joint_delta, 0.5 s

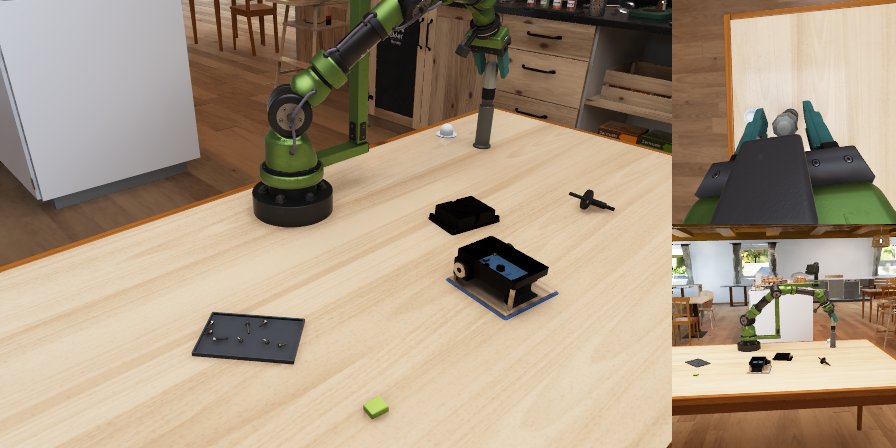R joints -56 45 51 70 -53 56 -8, 40 623 205, -7 52 -85, 99 14 0, 52. Camera 875 -647 553, -66 58 -48, 66 75 0

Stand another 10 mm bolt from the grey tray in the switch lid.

R534457501439537633443500
